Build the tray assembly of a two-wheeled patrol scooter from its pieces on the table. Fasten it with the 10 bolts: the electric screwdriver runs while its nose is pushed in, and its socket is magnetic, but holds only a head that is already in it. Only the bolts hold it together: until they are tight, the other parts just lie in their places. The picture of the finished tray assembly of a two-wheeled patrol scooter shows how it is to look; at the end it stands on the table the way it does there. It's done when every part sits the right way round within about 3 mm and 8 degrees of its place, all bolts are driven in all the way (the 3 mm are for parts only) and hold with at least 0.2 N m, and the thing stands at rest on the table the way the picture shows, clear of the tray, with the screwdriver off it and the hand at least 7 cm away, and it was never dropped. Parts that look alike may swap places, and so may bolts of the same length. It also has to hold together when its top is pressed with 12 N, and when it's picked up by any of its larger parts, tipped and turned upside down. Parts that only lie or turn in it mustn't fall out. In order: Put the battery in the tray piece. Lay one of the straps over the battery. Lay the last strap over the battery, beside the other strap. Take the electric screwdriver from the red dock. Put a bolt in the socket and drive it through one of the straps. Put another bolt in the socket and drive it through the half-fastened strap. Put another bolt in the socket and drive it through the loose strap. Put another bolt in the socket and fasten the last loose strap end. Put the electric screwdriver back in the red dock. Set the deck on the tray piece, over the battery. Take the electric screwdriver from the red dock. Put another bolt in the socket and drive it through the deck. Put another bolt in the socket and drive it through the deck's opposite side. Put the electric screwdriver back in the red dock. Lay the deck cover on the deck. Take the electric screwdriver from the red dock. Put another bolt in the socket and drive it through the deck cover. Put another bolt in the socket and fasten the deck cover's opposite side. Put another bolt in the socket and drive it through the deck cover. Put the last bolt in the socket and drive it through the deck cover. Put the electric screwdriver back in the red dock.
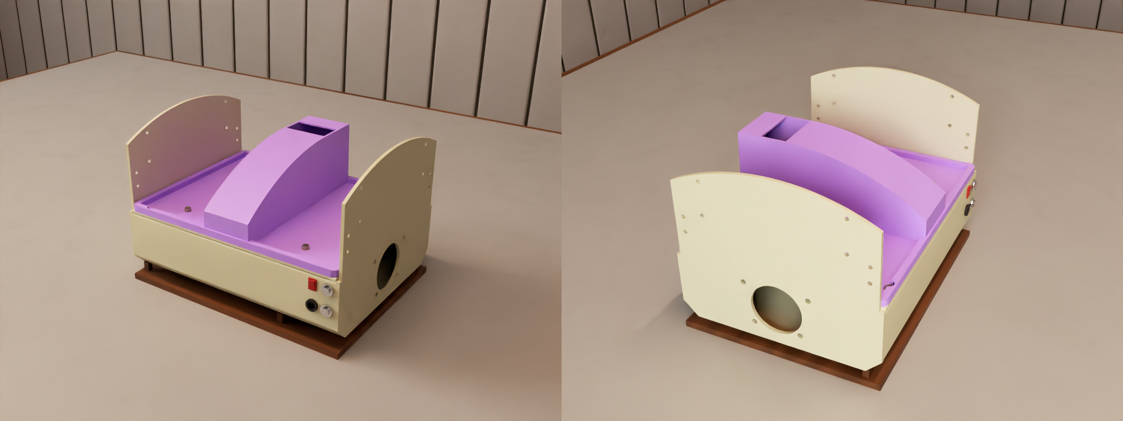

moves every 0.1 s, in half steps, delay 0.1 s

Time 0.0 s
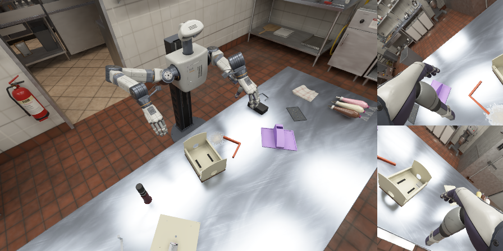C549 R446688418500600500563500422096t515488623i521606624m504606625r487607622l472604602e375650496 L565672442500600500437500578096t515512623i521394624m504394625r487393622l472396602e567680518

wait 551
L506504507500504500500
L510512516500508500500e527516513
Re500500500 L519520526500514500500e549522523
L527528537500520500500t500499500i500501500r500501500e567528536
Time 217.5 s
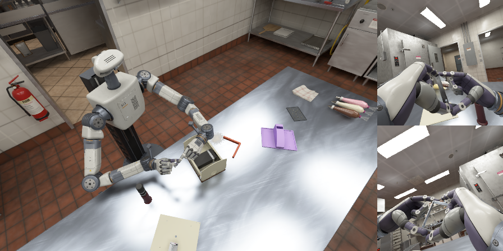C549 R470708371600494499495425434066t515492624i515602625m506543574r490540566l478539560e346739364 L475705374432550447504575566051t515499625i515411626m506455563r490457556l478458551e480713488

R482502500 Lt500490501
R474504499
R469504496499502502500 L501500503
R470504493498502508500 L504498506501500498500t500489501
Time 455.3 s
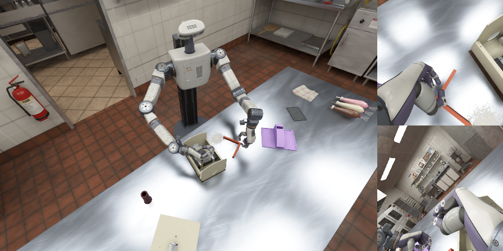C549 R519716393596497528528493404000t518532622i523543623m505541622r490539575l479537573e418701466 L566746425452585522463457583004t518467607i518439608m506457574r490460566l479461559e577719514

hold
Ri499497499
hold
Rt501504500
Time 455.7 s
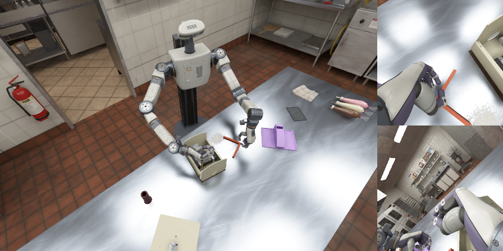C549 R519716393596497528528493404000t518532622i523544623m505541622r490539575l479537573e418701466 L566746425452585522463457583004t518467607i518439608m506457574r490460566l479461559e577719514

hold
Ri498496498
hold
hold
Ri499498499
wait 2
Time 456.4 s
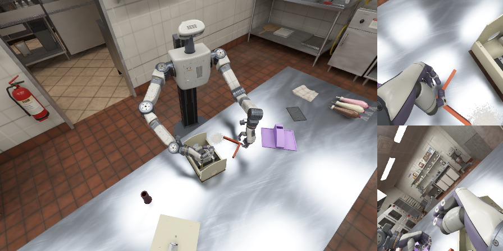C549 R519716393596497528528493404000t518531623i522543623m505541622r490539575l479537573e418701466 L566746425452585522463457583004t518467607i518439608m506457574r490460566l479461559e577719514

Rt500504499
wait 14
Rt500504499
hold
hold
hold
hold
hold
hold
hold
hold
hold
hold
R501496503 L505494504
R502496501 L513488510498498499500
R502490501 L525480516499496497500e531498514
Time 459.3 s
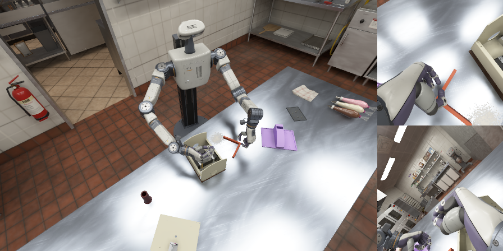C549 R519716393596497528528493404000t518532622i522544623m505541622r490539575l479537573e418701466 L567745426452585522463457583004t518467607i518439608m506457574r490460566l479461559e578719514

R502486501 L535472523498496495500e550488521
R502480501 L547462531498496495500e561484526
R502480501 L559458539499494493500
R499478502 L570462544499494493500
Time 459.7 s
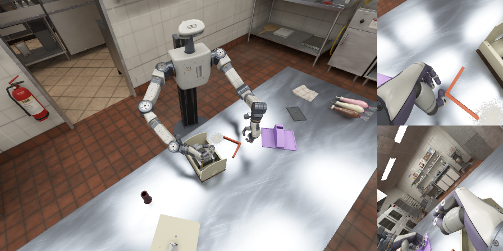C549 R519713393596497528528493404000t518532622i522544623m505541622r490539575l479537573e417699466 L578738433456588519458461582004t518467607i518439608m506457574r490460566l479461559e590717520

R497474501 L575468546497494492500
R497474501 L579476553498494490500
R500476500 L581484558500492491500
R502478501 L583492559500492491500
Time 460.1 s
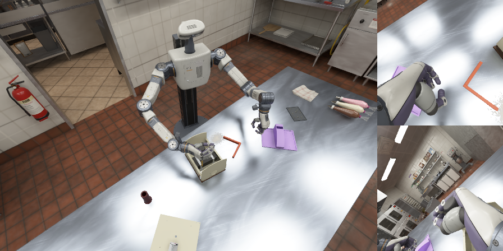C549 R519709393596497528528493404000t518532622i522544623m505541622r490539575l479537573e416697465 L592732442460590516452465580004t518467607i518439608m506457574r490460566l479461559e598718527

R500484500 L585496560498494490500
R500488500 L583498559498494490500
R501492498 L584498557498492490500e543498558
R500494500 L582498556498492490500
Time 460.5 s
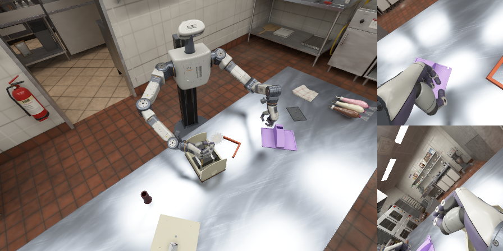C549 R519705393596498528528493404000t518532622i522544623m505541622r490539575l479537573e416695465 L613732456467594512444470577004t518467607i518439608m506457574r490460566l479461559e609719542

L585500558500494491500
L587500559500494491500
Rt500504499 L585500560498492490500
L581500558497492492500
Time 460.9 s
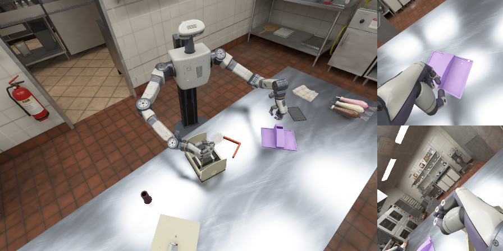C549 R519705393596498528528493404000t518532622i522544623m505541622r490539575l479537573e416695465 L630732467472595510439475575004t518467607i518439608m506457574r490460566l479461559e615719551

L582500556498494490500
L584500557498494490500
L585500560498492490500
L586500562498492490500
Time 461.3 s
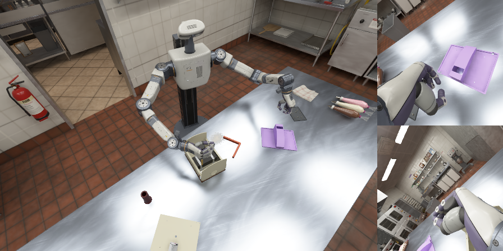C549 R519705393596497528528493404000t517532622i522544623m505541622r490539575l479537573e416695465 L648732479478597506433480572004t518467607i518439608m506457574r490460566l479461559e620717563

L585502560498492490500
L585502558498492490500
L586504556498492490500
L583510554498494490500
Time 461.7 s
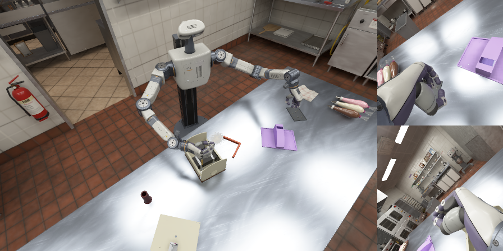C549 R519705393596497528528493404000t517532622i522544623m505541622r490539575l479537573e416695465 L667732492485599504428486568004t518467607i518439608m506457574r490460566l479461559e624715574

L578518550498494490500
L572530545498492490500
L564542539498492490500
L556554535498492490500
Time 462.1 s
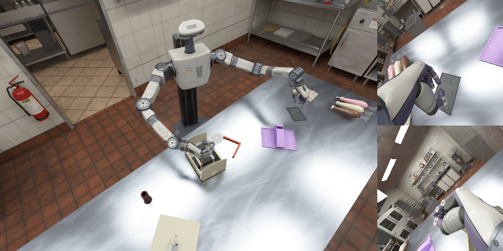C549 R519705393596497528528493404000t517532622i522544623m505541622r490539575l479537573e416695465 L684737502491600502424492564004t518467607i518439608m506457574r490460566l479461559e625713581

L551562533498492490500
L543566531498494490500
L534564527497496492500
L526554521498496495500
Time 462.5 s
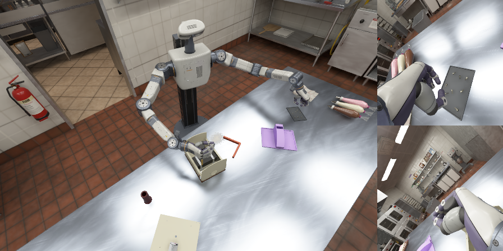C549 R519705393596498528528493404000t517532622i522544623m505541622r490539575l479537573e416695465 L694751509497600500421498561004t518467607i518439608m506457574r490460566l479461559e624716585

L518542513500498496500
L510530507
L502518501
L498508499
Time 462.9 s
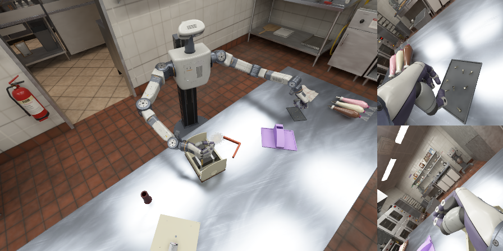C549 R519705393596497528528493404000t517532622i522544623m505541622r490539575l479537573e416695465 L698759511500600500420500560004t518467607i518439608m506457574r490460566l479461559e623719586

hold
hold
hold
Rt500503500
hold
hold
Rt500504499
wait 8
L499502502
L499508502
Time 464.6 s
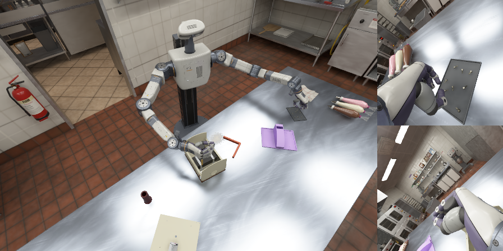C549 R519705393596497528528493404000t517532622i522543623m505541622r490539575l479537573e416695465 L698760511500600500420500560004t518467607i518439608m506457574r490460566l479461559e622719586

L499516502500498500500
L498526499
L496530498
L497526501
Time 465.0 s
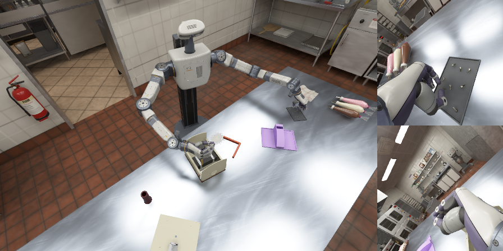C549 R519705393596497528528493404000t517532622i522543623m505541622r490539575l479537573e416695465 L697765511500600500419500559004t518467607i518439608m506457574r490460566l479461559e621721585

L501520503
L502514501
L498508499
L498506499
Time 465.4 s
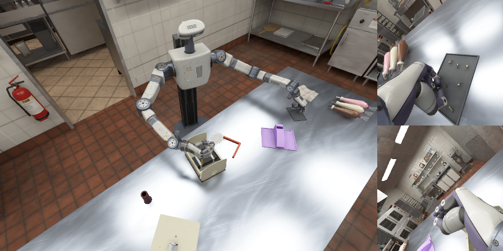C549 R519705393596497528528493404000t517532622i522543623m505541622r490539575l479537573e416695465 L697768511500600500419500559004t518467607i518439608m506457574r490460566l479461559e621722585

Lt500500499
hold
hold
hold
hold
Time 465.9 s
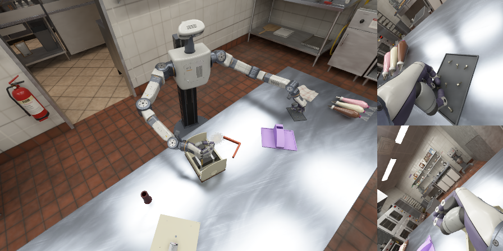C549 R519705393596497528528493404000t517532622i522543623m505541622r490539575l479537573e416695465 L697768511500600499419500559004t517467606i518440607m506457574r490460566l479461559e621722585

Li499500501
hold
Li499499501
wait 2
Lt500495500i500505500
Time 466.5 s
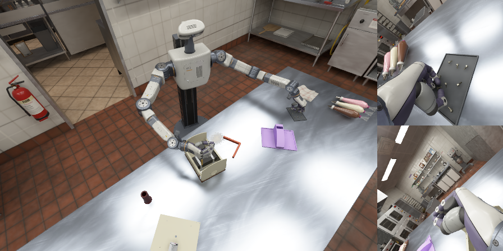C549 R519705393596497528528493404000t517532622i522543623m505541622r490539575l479537573e416695465 L697768511500600499419500559004t517467606i518440608m506457574r490460566l479461559e621722585

hold
Li501505500
Li501505500
hold
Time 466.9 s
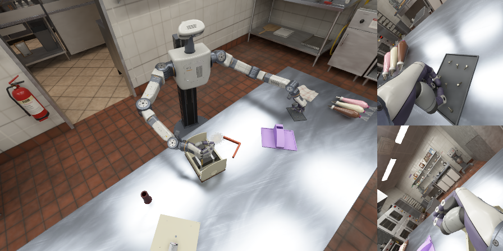C549 R519705393596497528528493404000t517532622i522543623m505541622r490539575l479537573e416695465 L697768511500600499419500559000t518463606i519444608m506457574r490460566l479461559e621722585

Lt500499500i500504500
Lt500497500
L500504500
Lt500501500
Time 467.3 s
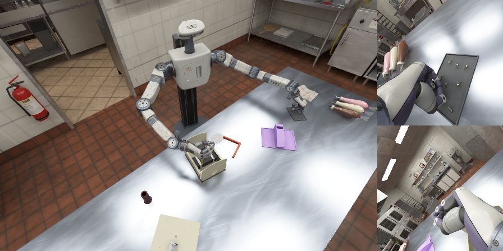C549 R519705393596497528528493404000t517532622i522543623m505541622r490539575l479537573e416695465 L697768511500600499419500559000t518461606i519448608m506457574r490460566l479461559e621722585

Lt500500499m500500499r500499499l500500499
Lt500499499i500502499m500500498r500499498l500499498
Lm500500497
Lr500500498
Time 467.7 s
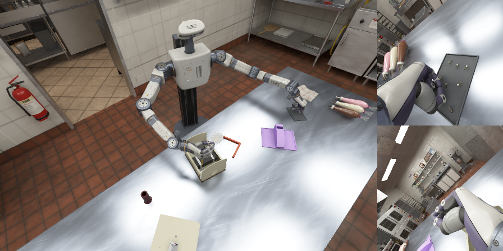C549 R519705393596497528528493404000t517532622i522543623m505541622r490539575l479537573e416695465 L697768511500600499419500559000t517462606i519448608m506457573r490459565l479461558e621722585

Ll500500499
hold
Lr500500499
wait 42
Ri499497499
hold
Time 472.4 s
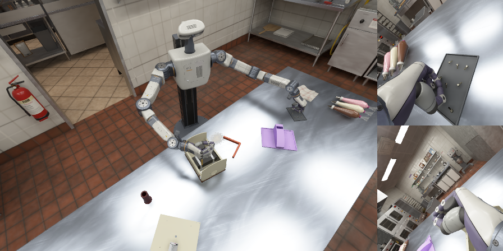C549 R519705393596497528528493404000t517532622i522543623m505541622r490539575l479537573e416695465 L697768511500600499419500559000t517462606i519448607m506457571r490459563l479460557e621722585

hold
hold
hold
R502494501 L499502502
R502486501 L499500502
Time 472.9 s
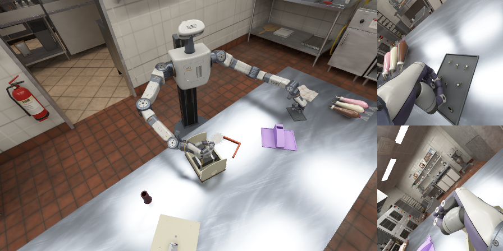C549 R519705393596497528528493404000t517532622i522544623m505541622r490539574l479537573e416695465 L697768511500600499419500559000t517462606i519448608m506457571r490459563l479460557e621722585

R504476502 L500494500
R504472506496498503500 L500488500
R505474513491498505500 L498480499
R507478523489498506500 L491476496499502497500
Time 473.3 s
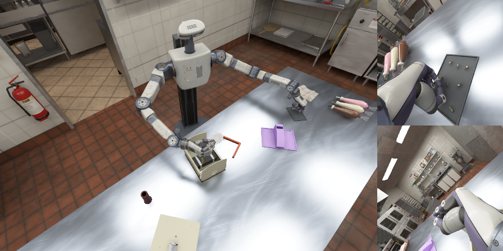C549 R519701394596499529529492405000t517532622i522544623m505541622r490539574l479537573e415692465 L697767511500600500419500559000t517462606i519448608m506457571r490459563l479460557e621722585

R509492533485496508500 L478474490497508492500
R512504541482494509500i499496498 L464476483496514489500
R515514547479494512500 L446478474493520486500
R517522552476494513500 L431482468491526481500
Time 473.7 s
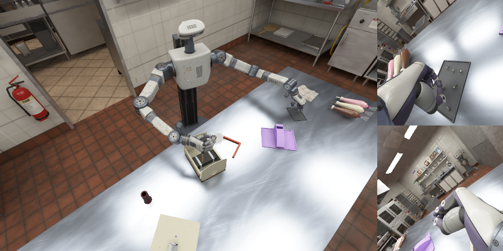C549 R522700401595507531532483407000t517532622i522543623m505541622r490539575l479537573e412691466 L691761508506600497424506565000t517462606i519448608m506457571r490459563l479460557e621722590

R518522555474494512500t501504499 L415486464491530478500
R520520556474492512500 L405488462490534475500e479524545
R522522552476492513500e492504503 L402490460488534474500
R522524552476492513500 L400494459488536474500
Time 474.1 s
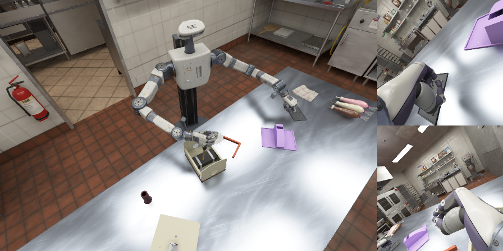C549 R526706413592522533539469413000t517532622i522543623m505541622r490539575l479537573e409694467 L673758499522597487444524579000t517461606i519448608m506457571r490459563l479460557e617725600

R517520552477494511500 L406492460490536475500
R516520552477494511500 L409490459490534473500
R511518543480494510500 L410492457488534474500
R508516535483496508500 L409494455488536474500
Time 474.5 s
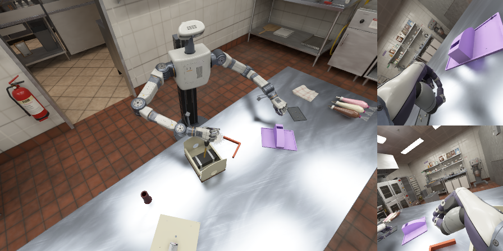C549 R530711424588534533545458421000t517532622i522543623m505541622r490539575l479537573e407696468 L653756490536589472473539588000t517461606i519448608m506457571r490459563l479460557e613731605

R505512522489498506500 L411494454490536475500
R504506515493498506500 L410494456490534473500
R503502508 L410492457489534473500
L409492459488534474500
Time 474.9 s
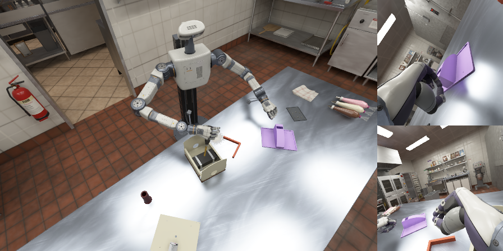C549 R531714429586540531548454425000t517532622i522543623m505541622r490539575l479537573e406697469 L633754479543578455505548588000t517461606i519448608m506457571r490459563l479460557e610735604

L405492458488536474500
L403492457488536474500
L406492456488536474500
L410492456490534475500
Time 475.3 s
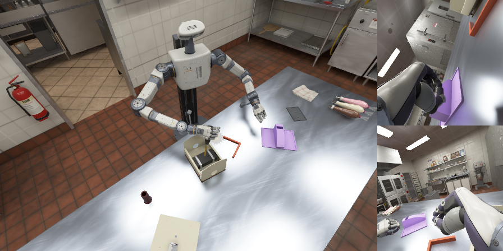C549 R531714429586540532548455425000t517532622i522543623m505541622r490539575l479537573e406697469 L612752469543564437537551577000t517461606i519448608m506457571r490459563l479460557e608738601

L415494456490534473500
L415494456489536473500
L416492458488536474500
R500498500 L415492460490536475500
